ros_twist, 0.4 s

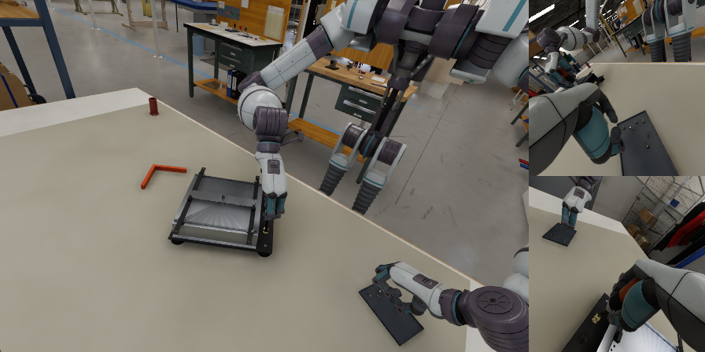R 606 -82 134, 0 -1 -100, 71 71 0, 22, tips 21 34 153, 34 77 154, 10 74 154. L 562 290 56, -5 -15 -99, 33 93 -16, 1, tips 24 -43 133, 27 -75 135, 8 -54 93. Base. Camera 1074 167 652, -68 -42 -60, -61 78 15

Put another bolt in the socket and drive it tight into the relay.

right_twist: {linear: {x: 0.002, y: 0.009, z: 0.000}, angular: {x: 0.00, y: 0.00, z: 0.00}}
right_gripper: {position: 0.007}
right_thumb: {thumb_x: 0.000, thumb_y: 0.000, thumb_z: 0.000}
right_index: {index_x: 0.000, index_y: 0.000, index_z: 0.000}
right_middle: {middle_x: 0.000, middle_y: 0.000, middle_z: 0.000}
left_twist: {linear: {x: 0.000, y: 0.000, z: 0.000}, angular: {x: 0.00, y: 0.00, z: 0.00}}
left_gripper: {position: 0.002}
left_thumb: {thumb_x: 0.000, thumb_y: 0.000, thumb_z: 0.000}
left_index: {index_x: 0.000, index_y: 0.000, index_z: 0.000}
left_middle: {middle_x: 0.000, middle_y: 0.000, middle_z: 0.000}
cmd_vel: {linear: {x: 0.000, y: 0.000}, angular: {z: 0.000}}
